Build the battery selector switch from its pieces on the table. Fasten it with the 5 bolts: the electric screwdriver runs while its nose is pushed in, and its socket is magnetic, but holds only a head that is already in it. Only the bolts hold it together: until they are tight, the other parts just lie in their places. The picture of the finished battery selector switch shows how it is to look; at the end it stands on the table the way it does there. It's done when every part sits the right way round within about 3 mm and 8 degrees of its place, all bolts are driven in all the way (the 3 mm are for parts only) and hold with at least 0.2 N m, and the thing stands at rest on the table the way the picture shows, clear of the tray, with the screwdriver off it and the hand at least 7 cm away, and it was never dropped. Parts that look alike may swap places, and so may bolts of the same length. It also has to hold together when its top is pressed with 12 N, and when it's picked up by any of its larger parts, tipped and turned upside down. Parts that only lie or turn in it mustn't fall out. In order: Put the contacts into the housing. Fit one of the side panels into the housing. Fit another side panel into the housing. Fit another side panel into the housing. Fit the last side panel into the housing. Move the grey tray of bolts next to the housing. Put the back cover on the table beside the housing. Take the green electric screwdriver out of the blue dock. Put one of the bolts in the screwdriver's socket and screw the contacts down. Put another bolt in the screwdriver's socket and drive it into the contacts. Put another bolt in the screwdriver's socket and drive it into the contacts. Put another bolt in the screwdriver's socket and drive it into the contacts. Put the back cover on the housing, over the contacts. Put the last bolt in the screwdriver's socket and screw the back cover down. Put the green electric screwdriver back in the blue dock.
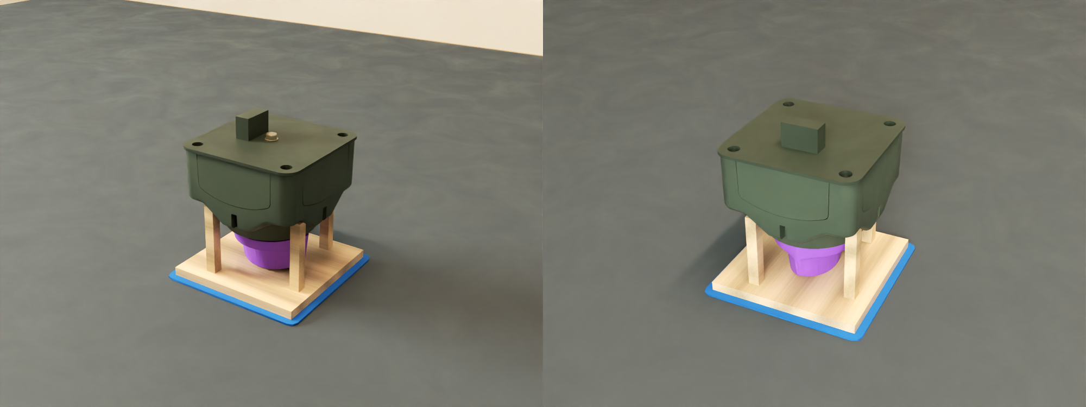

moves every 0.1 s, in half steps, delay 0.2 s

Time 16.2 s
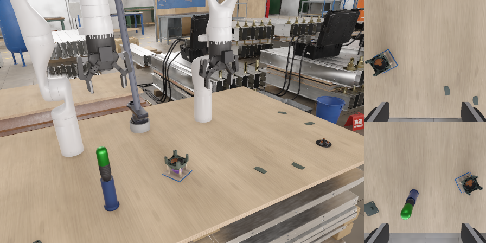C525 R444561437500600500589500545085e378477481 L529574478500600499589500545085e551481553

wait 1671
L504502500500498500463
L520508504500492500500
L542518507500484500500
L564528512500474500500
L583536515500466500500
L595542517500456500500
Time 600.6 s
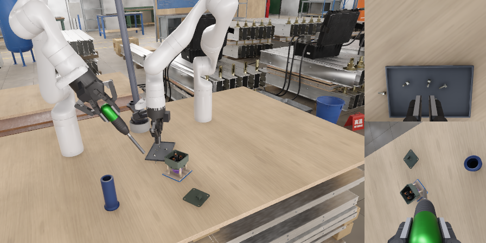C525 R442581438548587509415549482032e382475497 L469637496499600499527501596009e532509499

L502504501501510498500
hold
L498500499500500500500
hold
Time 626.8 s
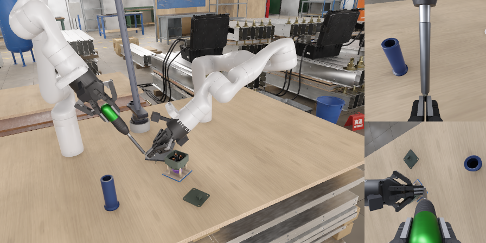C525 R442581438548587509415549482032e382475497 L468620442426566484480501598001e589553500

L501498498
L501498503
L501500503
L499500502
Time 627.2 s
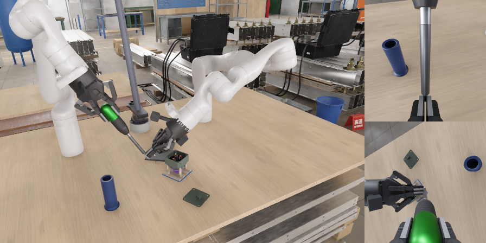C525 R442581438548587508415549482032e382475497 L468619442426566484480501598001e589553500

hold
L498500499
L499500497
hold
L500498500
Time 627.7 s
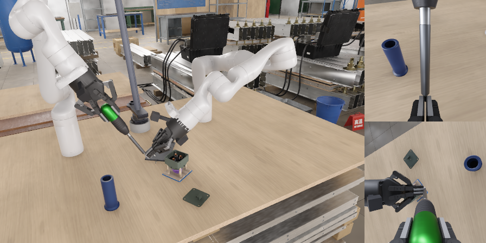C525 R442581438548587509415549482032e382475497 L467620442426566484480501598001e589553500

L500496500
hold
hold
hold
hold
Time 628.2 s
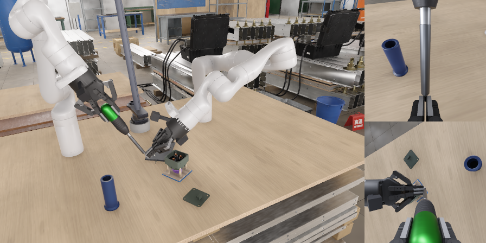C525 R442580438549587508415549482032e382475497 L468619442426566484480501598001e589553500

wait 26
R500500500506510501500
R500500500512522502500
R502500501519530503500
R502500501519532503500
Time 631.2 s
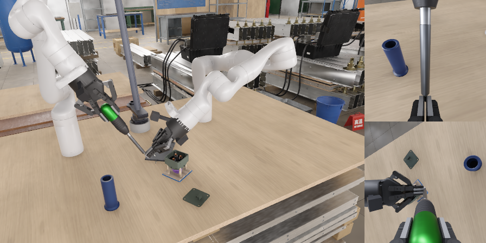C525 R442580438549587508414549488032e382475497 L468619442426566484480501598001e589553500

R502500501514524503500
L497498501
hold
hold
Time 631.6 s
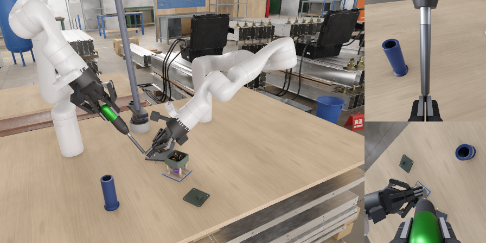C525 R442580438549587508413548509032e382475498 L468619442426566484480501598001e589553500

L500498500
hold
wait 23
R500500500503506499500
R500500500511518501500
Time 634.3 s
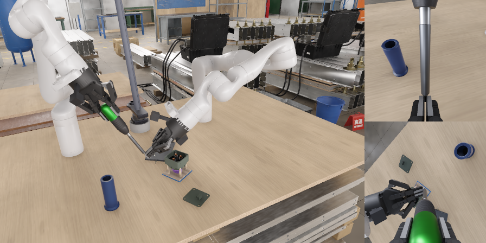C525 R442580438548587509413547510032e382475497 L467619442426566484480501598001e589552500

R500500500517530502500
R500502500519532503500
R500502500519532503500
R500500500519532503500
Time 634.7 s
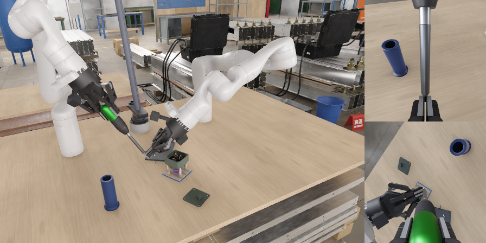C525 R442580438549587509415545527032e382475497 L467619442426566484480501598001e589552500

R502500501514528503500
R502500501508514502500
hold
hold
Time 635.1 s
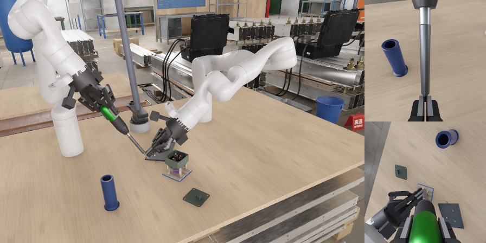C525 R442580438549587509421539548032e382475497 L467619442426566484480501598001e589552500

hold
hold
hold
hold
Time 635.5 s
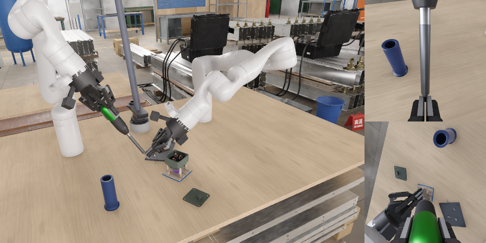C525 R442580438548587509422538550032e383475497 L467619442426566484480501598001e589552500

hold
hold
hold
hold
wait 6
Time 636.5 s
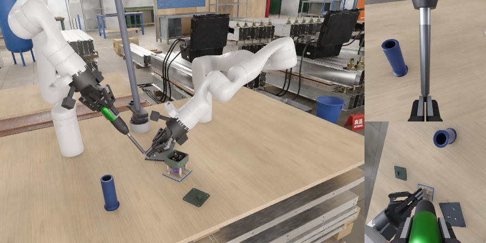C525 R442580438549587509422538549032e383475497 L467619442426566484480501598001e589552500

hold
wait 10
R500500500502506501500
R500500500511518501500
R500500500517528502500
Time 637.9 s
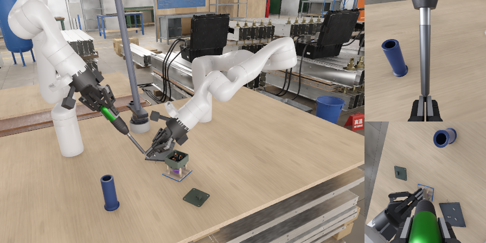C525 R442580438549587509422538550032e383475497 L467619442426566484480501598001e589552500

R500500500519532503500
R502500501518532505500
R500500500519532503500
R500502500517528502500
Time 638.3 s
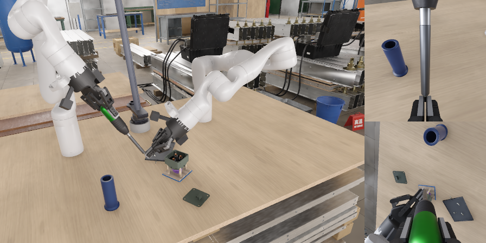C525 R442580438549587509432531566032e383475497 L467619442426566484480501598001e589552500

R500500500
R500498500502504501500
R500498500
hold
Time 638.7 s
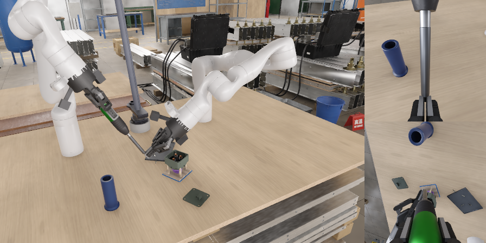C525 R442581438549587509445523580032e383475497 L467619442426566484480501598001e589552500

hold
hold
hold
hold
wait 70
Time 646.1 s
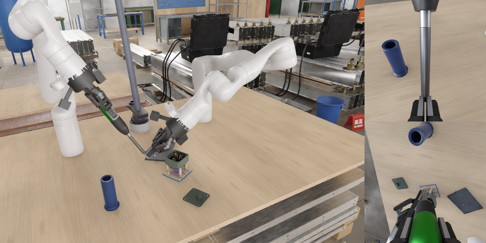C525 R443581438549587509445523580032e383475497 L467619442426566484480501598001e589552500

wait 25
L500502500500500500505
hold
hold
hold
L500498500
L503496499
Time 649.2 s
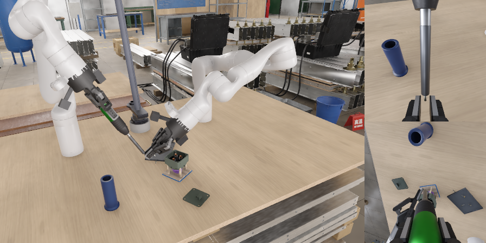C525 R443581438548587509445523580032e383475497 L467619442426566484480501598011e589553500

L506494501
R498496499 L511490501
R496494498 L518486505500498500495
R494490499 L535482512499496502500
R498486504 L551482523499492506500
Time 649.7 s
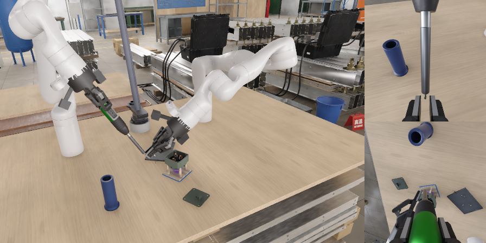C525 R442580438548587509445523580032e383475497 L469618443426566484480501598011e591551502

R515478510499500506500 L559490534498490508500
R531470519498500512500 L560496540498488508500
R543472526498500517500 L560502541498488508500
R553482529498500517500 L558506540498488508500
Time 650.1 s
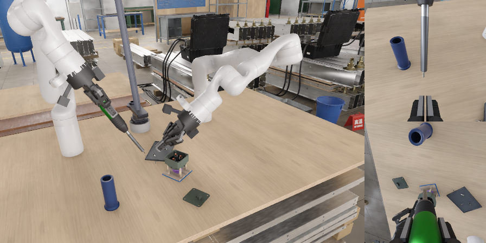C525 R443578439547588509445522580032e380475498 L478615447425563480475501597002e599551511

R563492532497500519500e540502506 L553510540500490509500
R575496534495500522500 L550516538500490509500
R586498538494500528500 L546522536498490508500e543540567
R595508542495498531500 L522524526499494506500
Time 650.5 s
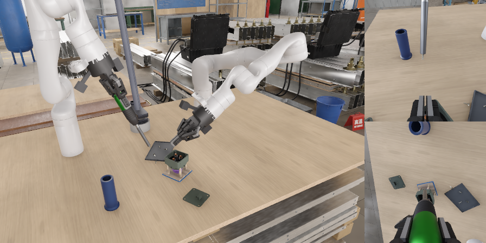C525 R453574444535593506442516580032e382475500 L490616456424558472467501594002e611553526

R596518541495498531500 L501522507498496504500
R581526535496500528500 L489516499
R563534527498500521500
R540536515497500514500
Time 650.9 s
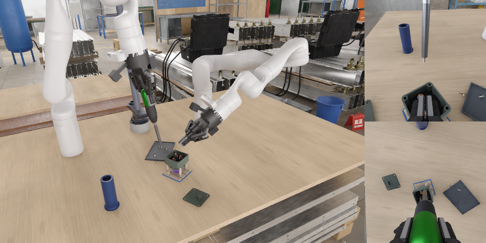C525 R475576454511599502439505579032e413482505 L495621460423554467461501592002e616559535

R525530509497500510500
R513520505500500504500
R505512503
R501506498500500500500
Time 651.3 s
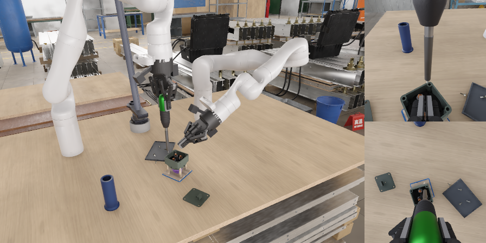C525 R482582457501600500439501579032e423487507 L495621460423554467461501592002e616559534

R498502499
R498502499
hold
R500500500
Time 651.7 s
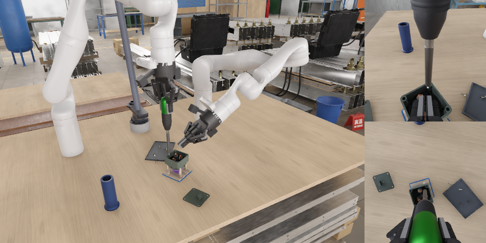C525 R483585457500600500439500579032e425487507 L495621460423555467461501592002e616559534

hold
hold
hold
hold
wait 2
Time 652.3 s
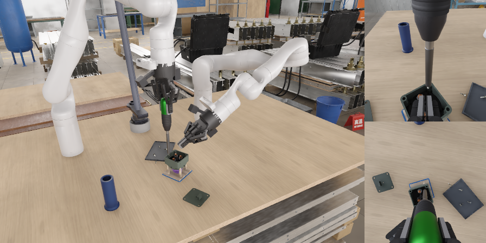C525 R483585457500600500439500579032e425487507 L495621460423555467461501592002e616559534

hold
hold
hold
hold
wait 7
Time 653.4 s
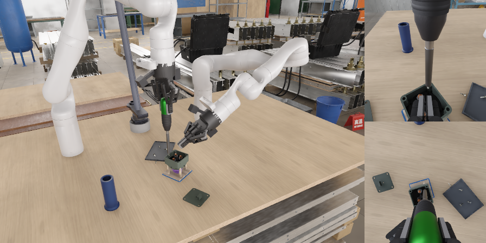C525 R483585457500600500439500579032e425487507 L495621460423555467461501592002e616559534

hold
hold
hold
hold
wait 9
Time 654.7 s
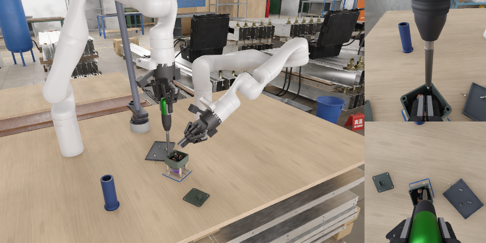C525 R483585457500600500439500579032e425487507 L495621460423555467461501592002e616559534

hold
hold
hold
hold
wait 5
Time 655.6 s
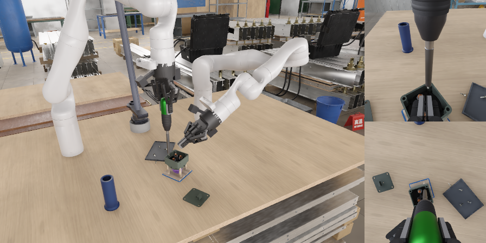C525 R483585457500600500439500579032e425487507 L495621460423555467461501592002e616559534

hold
hold
hold
hold
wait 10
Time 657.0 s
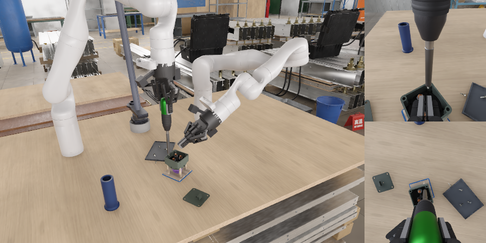C525 R483585457500600500439500579032e425487507 L495621460423555467461501592002e616559534

hold
hold
hold
hold
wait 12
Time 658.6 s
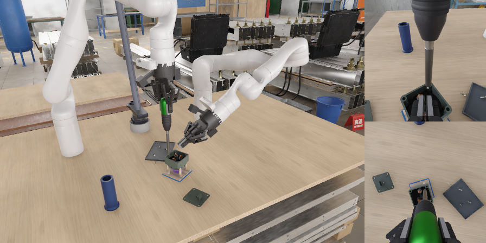C525 R483585457500600500439500579032e425487507 L495621460423555467461501592002e616559534

hold
hold
hold
hold
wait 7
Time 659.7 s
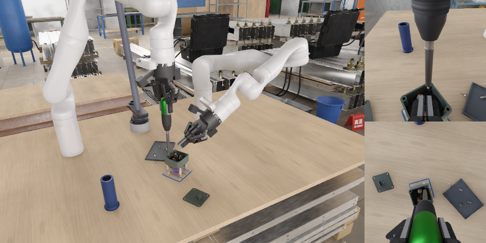C525 R483585457500600500439500579032e425487507 L495621460423555467461501592002e616559534

hold
hold
hold
hold
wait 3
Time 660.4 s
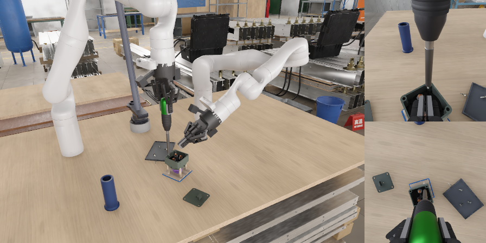C525 R483585457500600500439500579032e425487507 L495621460423555467461501592002e616559534

hold
hold
hold
hold
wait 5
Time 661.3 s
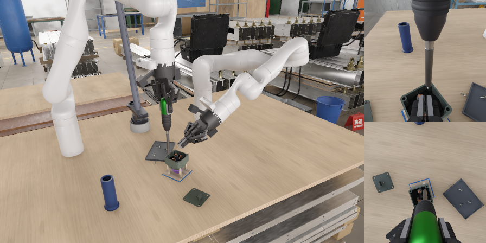C525 R483585457500600500439500579032e425487507 L495621460423555467461501592002e616559534

hold
hold
hold
hold
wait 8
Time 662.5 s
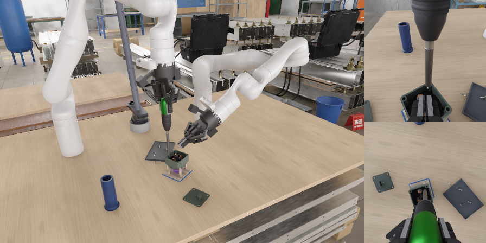C525 R483585457500600500439500579032e425487507 L495621460423555467461501592002e616559534

hold
hold
hold
hold
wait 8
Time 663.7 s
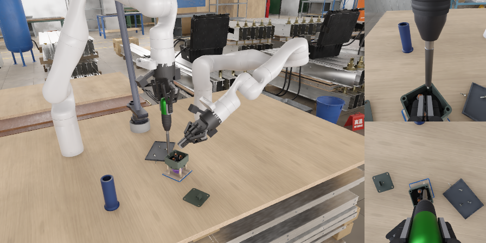C525 R483585457500600500439500579032e425487507 L495621460423555467461501592002e616559534

hold
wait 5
R500502500
R500510500
R500516500
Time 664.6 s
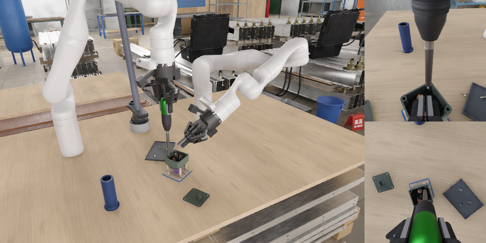C525 R483585457500600500439500579032e425487507 L495621460423555467461501592002e616559534

R500516500
R500510500
R500508500
R500504500
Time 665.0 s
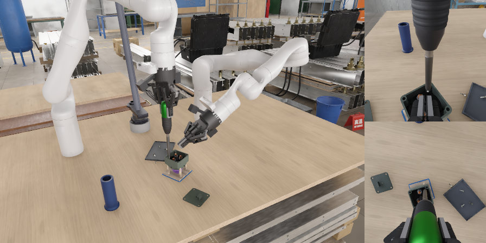C525 R483588457500600500439500579032e426488507 L495621460423555467461501592002e616559534

R499504502
hold
R500502500
hold
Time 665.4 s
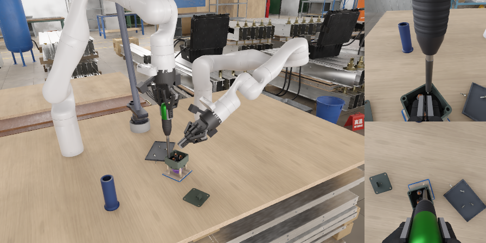C525 R483590457500600500439500579032e426488507 L495621460423555467461501592002e616559534

R498502499
R500502500
R500502500
R500504500
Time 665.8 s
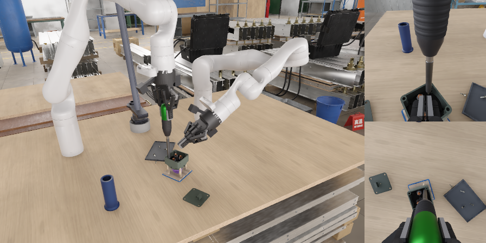C525 R483590457500600500439500579032e426488507 L495621460423555467461501592002e616559534

R500504500
R499504502
hold
hold
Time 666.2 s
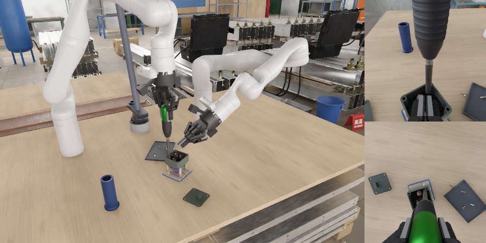C525 R483592457500600500439500579032e427488507 L495621460423555467461501592002e616559534

hold
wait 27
R500500500
R500504500
R500506500
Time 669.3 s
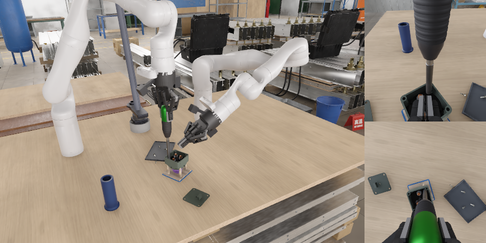C525 R483592457500600500439500579032e426488507 L495621460423555467461501592002e616559534

R500506500
R500508500
R500510500
R500510500
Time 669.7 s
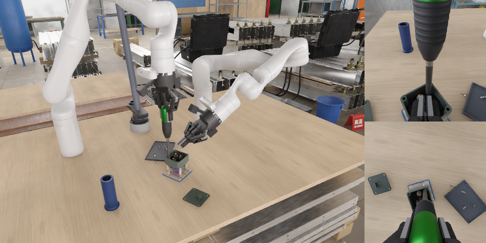C525 R483592457500600500439500579032e427488507 L495621460423555467461501592002e616559534

hold
R500510500
hold
hold
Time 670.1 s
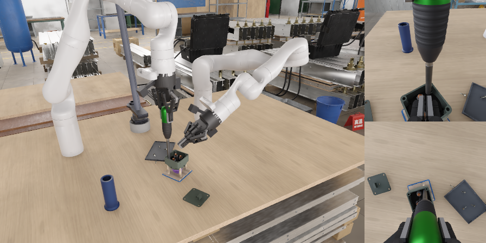C525 R483593457500600500439500579032e427489507 L495621460423555467461501592002e616559534

hold
hold
hold
hold
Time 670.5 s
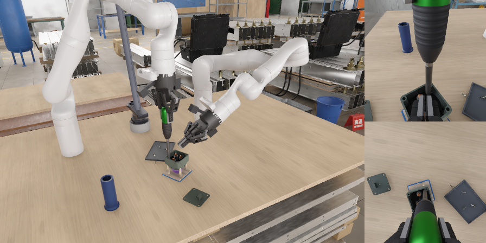C525 R483593457500600500439500579032e427489506 L495621460423555467461501592002e616559534

R500510500
hold
hold
hold
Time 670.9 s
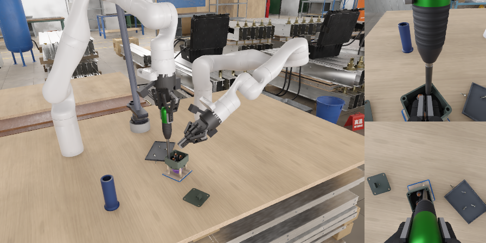C525 R483593457500600500439500579032e427489506 L495621460423555467461501592002e616559534

hold
hold
hold
R499508502
